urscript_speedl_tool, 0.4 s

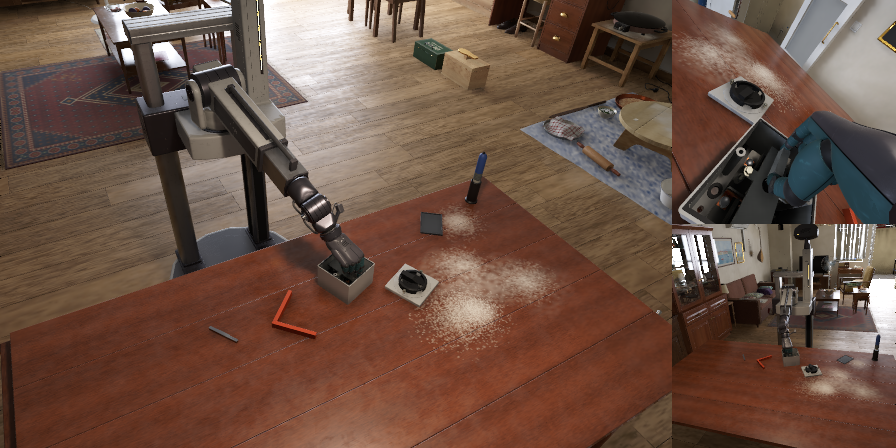R 86 1080 1022, 7 100 4, 78 -3 -62, 14, tips 16 23 122, 15 72 123, 7 32 70, -8 29 63, -17 31 57. Base. Camera 1919, 2 66 75, 100 -3 0

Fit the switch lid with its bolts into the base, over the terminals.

speedl(in_tool([0.005, -0.002, 0.017, -0.04, -0.01, 0.00]), a=5)
rq_move(254)
set_thumb([0.000, 0.000, 0.000])
set_index([0.000, 0.000, 0.000])
set_middle([0.000, 0.000, 0.000])
set_ring([0.000, 0.000, 0.000])
set_little([0.000, 0.000, 0.000])
set_base([0.000, 0.000, 0.000])
